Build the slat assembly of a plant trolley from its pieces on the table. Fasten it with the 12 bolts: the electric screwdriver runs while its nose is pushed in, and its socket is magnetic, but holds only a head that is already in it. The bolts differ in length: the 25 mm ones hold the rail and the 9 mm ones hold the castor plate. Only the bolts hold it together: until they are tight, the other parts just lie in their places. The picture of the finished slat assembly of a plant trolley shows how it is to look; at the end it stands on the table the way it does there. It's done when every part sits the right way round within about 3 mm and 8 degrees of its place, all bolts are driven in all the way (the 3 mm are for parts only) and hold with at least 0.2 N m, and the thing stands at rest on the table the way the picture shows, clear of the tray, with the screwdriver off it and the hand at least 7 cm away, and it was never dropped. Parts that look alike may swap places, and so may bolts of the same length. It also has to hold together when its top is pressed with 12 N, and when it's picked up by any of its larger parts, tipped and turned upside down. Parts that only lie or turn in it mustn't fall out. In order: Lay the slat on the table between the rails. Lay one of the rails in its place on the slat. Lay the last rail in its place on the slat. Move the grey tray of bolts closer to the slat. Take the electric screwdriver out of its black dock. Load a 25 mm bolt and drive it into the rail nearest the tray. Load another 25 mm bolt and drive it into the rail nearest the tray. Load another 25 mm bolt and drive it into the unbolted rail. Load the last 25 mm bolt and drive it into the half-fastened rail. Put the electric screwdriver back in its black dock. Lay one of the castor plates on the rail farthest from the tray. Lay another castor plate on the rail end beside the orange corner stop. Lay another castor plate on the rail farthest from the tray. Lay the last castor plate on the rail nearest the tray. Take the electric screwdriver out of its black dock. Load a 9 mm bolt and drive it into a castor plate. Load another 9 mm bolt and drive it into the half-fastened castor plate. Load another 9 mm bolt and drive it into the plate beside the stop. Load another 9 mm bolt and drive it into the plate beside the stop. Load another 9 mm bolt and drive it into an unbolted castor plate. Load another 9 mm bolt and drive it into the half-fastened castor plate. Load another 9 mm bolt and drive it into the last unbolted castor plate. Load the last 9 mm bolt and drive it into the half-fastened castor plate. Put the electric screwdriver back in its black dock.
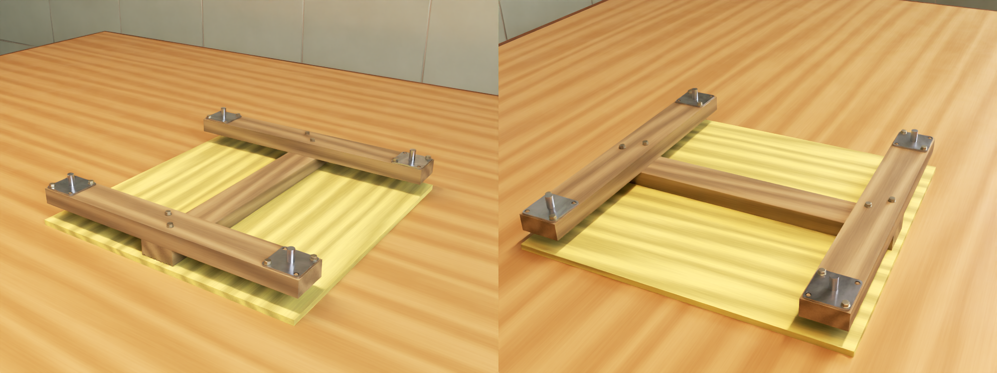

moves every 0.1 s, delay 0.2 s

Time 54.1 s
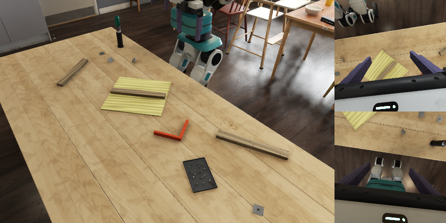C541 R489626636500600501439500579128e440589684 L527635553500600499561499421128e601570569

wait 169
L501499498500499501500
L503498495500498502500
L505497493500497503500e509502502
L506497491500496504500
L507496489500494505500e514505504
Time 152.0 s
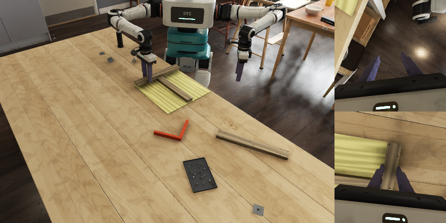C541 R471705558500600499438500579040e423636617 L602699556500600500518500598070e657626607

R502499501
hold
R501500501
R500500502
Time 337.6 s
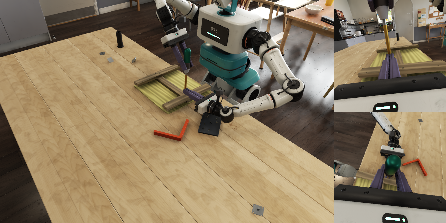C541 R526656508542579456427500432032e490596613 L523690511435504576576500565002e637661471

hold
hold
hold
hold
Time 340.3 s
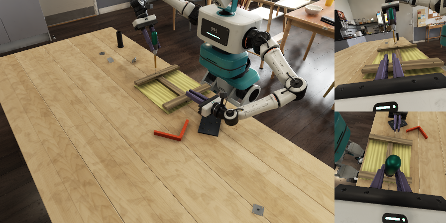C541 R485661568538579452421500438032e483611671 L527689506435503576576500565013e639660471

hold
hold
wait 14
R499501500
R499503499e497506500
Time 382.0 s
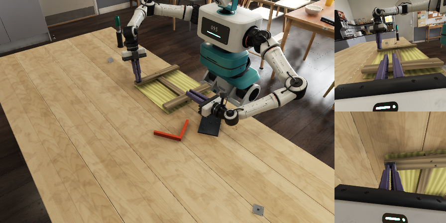C541 R460700548513595472592499539006e471628639 L527689506435503576576500565013e639659471

hold
hold
hold
hold
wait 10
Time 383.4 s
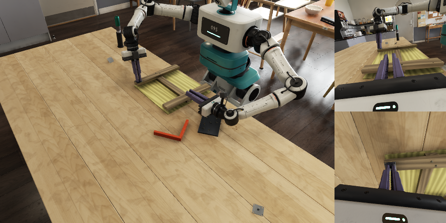C541 R460700548513595472592499539006e471628640 L527689506435503576576500565013e639659471

hold
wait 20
R499501500500500500516 L500500499500500500515
L502500495500499498500
L504501489500497495500
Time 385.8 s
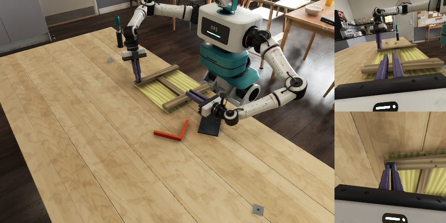C541 R460700548513595472592499539006e471628640 L527689506435503576576500565013e639659471

L506502479499494491500
L509503470499491487500
L513505460499488483500
R499498500 L516505454499486481500
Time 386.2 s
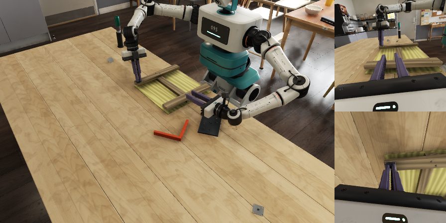C541 R460700548513595472592499539006e471628640 L529690499430511571571493570028e645654472

R498488500 L517506450499484480500
R500478499 L517506449499483481500
R500474499 L516505448499482482500
R501478500 L516505447499480482500
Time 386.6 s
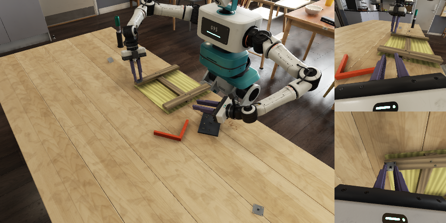C541 R459697549513595472592499539022e471626640 L536692478423534554548477584028e654646474

R500488500 L517505448499479483500
R500497500 L518504449500479484500
L520504448500479485500
L521504448499478486500
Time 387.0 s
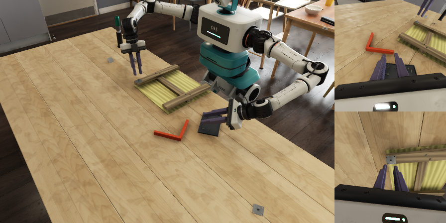C541 R459689549513595472592499539022e471624640 L542694458421553532518470594028e658643476

L520503449498477487500
L518501449498476488500
L518500449497475490500
L518500449497475491500
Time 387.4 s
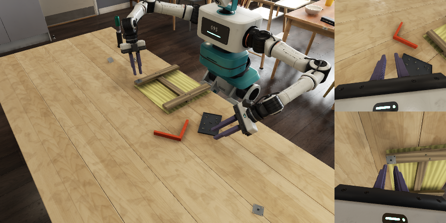C541 R459689548513595472592499539022e471624640 L552695432429571502475472593028e658642476

L519502449497475492500
L520503449496475492500
L522501448495475493500
L523500447494475495500
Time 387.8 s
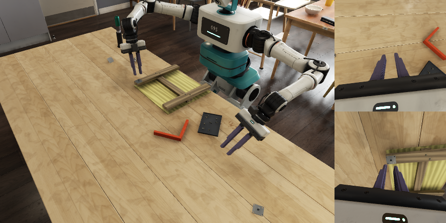C541 R459689548513595472592499539022e471624640 L559696411442578478443480580028e656642475

L524502446493475495500e483499492
L524504447492475496500
L521504450491475497500
L519507455491477498500
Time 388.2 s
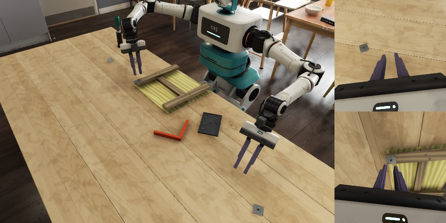C541 R459689548513595472592499539022e471624640 L571696384465579450413493549028e647642471

L515509463492481499500
L512510473493485499500
L507510484495491499500
L503508493498496499500
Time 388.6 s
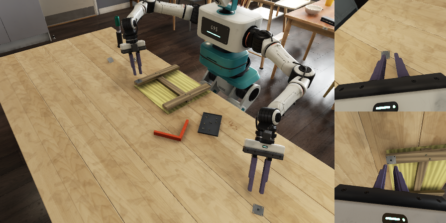C541 R459689548513595472592499539022e471624640 L578698368483573434403498523028e639644469

L501505498499498500500
hold
hold
hold
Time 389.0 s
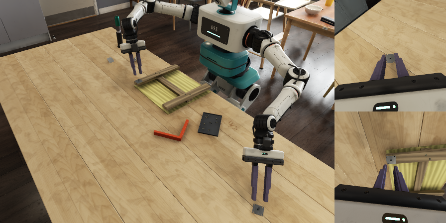C541 R459689548513595472592499539022e471624640 L580701363490570430401499513028e635646468

hold
L500500500
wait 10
L500504496
L501509490
L501514488
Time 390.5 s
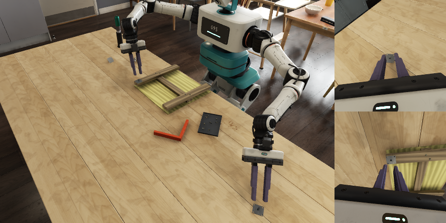C541 R459689548513595472592499539022e471624640 L580702362490570430401499514028e634647468

L500516490500499500500
L500513493
L500509497
hold
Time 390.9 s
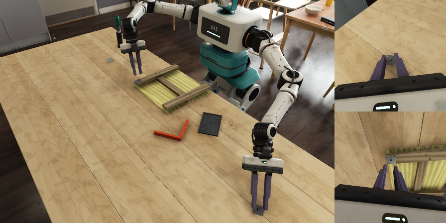C541 R459689548513595472592499539022e471624640 L580708358490570430401499513028e628649467

L500502500
hold
L500502500500500500472
hold
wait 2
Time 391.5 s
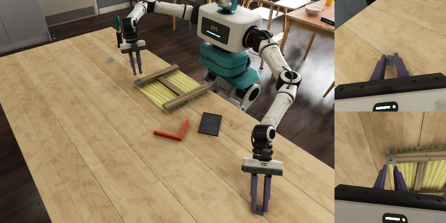C541 R459689549513595472592499539022e471624640 L580709358490570429401499513028e627650467

hold
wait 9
L500501500
L500498501
L499493503501501499500
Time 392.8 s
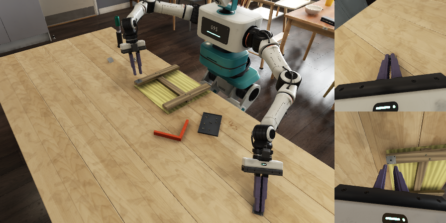C541 R459689549513595472592499539022e471624640 L580709358490570429401499513006e628650467

L496485507502504498500
L491481515504508497500e511487500
L485482526506512496500
L479485535507515495500
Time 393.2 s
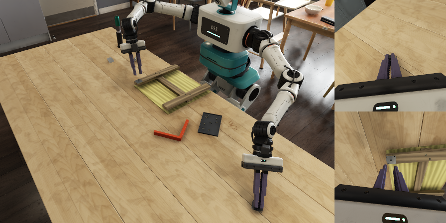C541 R459689548513595472592499539022e471624640 L578703361488572432402502519006e631646467

L476489541508518495500
L474493544508520495500
L474496545508520495500
L473497546507521495500
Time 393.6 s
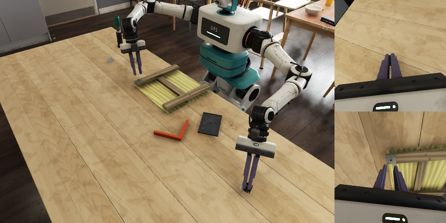C541 R459689548513595472592499539022e471625640 L568698379478580445411506544006e637643468

L473497547507521496500
L473497547507521498500
L473497547506522499500
L473497546505522499500e499496500
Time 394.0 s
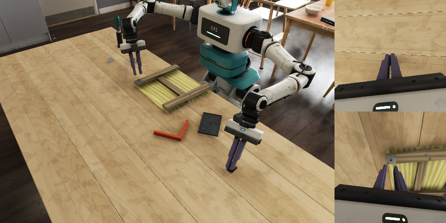C541 R459689548513595472592499539022e471625640 L558697397469586459427506568006e639642469

L473497546505522499500
L473497546505522500500
L474498545504521501500
L474496546504521503500
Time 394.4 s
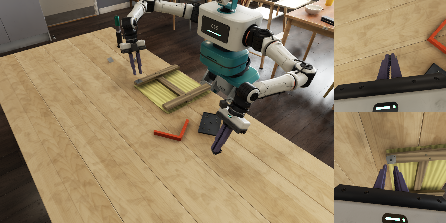C541 R459689548513595472592499539022e471623640 L545695420459589480457501590006e639641469

L474497548504522503500
L473497548503522504500
L471497547503521505500e490500497
L471497547502521506500
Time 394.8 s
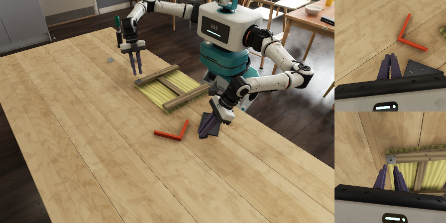C541 R459689548513595472592499539022e471623640 L533694441452587499489495599006e636643468

L474495545502521506500
L477495546502521507500
L477497547502520508500
L476499549502520509500
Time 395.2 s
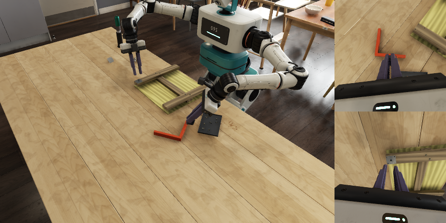C541 R459689548513595472592499539022e471625640 L523692459447583516518493598006e632643467

L475499547501519510500
L477500543501517509500
L480501536501515508500
L485503526501511507500
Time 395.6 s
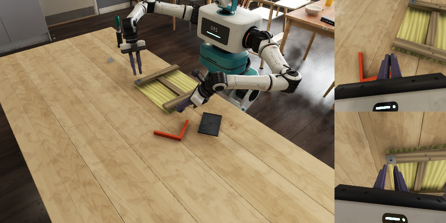C541 R459689548513595472592499539022e471625640 L511692483443574535550496587006e624648467

L492504516501506505500e494503500
Re501497500 L497503508500503502500
hold
hold
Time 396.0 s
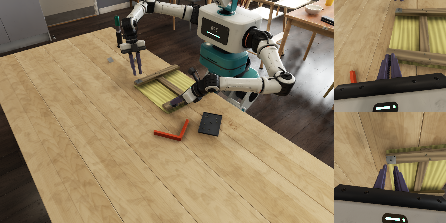C541 R459689548513595472592499539022e471624640 L507693491443570543560500580006e620650467

hold
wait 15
L499501500
L496501503500501500500
L492501506
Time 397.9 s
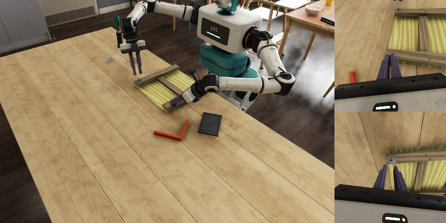C541 R459689548513595472592499539022e472624640 L507693491443570543560500580006e620650467

L488502509500501500500
L486504511500502500500
L488506510
L492508508501501500500
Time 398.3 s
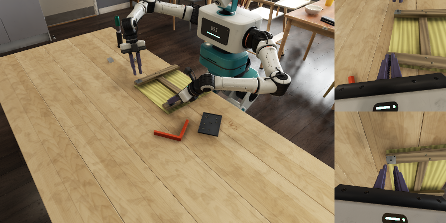C541 R459689548513595472592499539022e472624640 L503694494444570544561499579006e617651467

L495509504
L497508502
L499505500
L500503500
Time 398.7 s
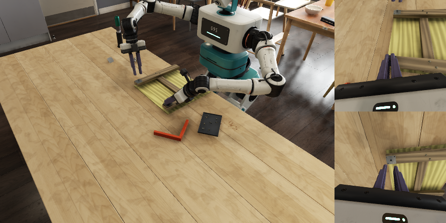C541 R459689548513595472592499539022e472624640 L499698497445570545563499578006e612652468

hold
L500501500
L501501499
L501500499
L501500500
hold
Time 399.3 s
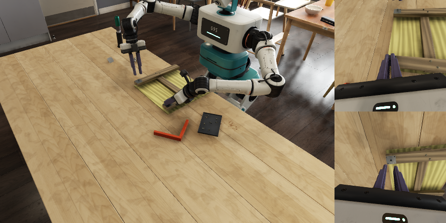C541 R459689548513595472592499539022e472624640 L499699497444570545562499578006e612653468

L501501501
hold
L501501502
L500501502
L499501502
L499501501
L499501500
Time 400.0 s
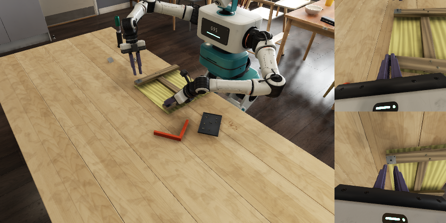C541 R459689548513595472592499539022e472624640 L499699497444570545562499578006e612653468

hold
L500501500
L501501501
hold
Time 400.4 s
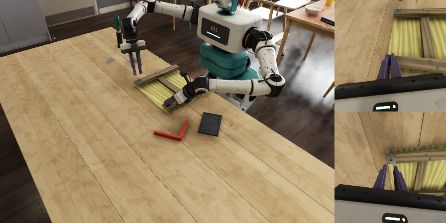C541 R459689548513595472592499539022e472624640 L499699497445570545562499578006e612653468

hold
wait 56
R500500501500500500536 L500501501500501500516
R497501503
R494501508501499501500
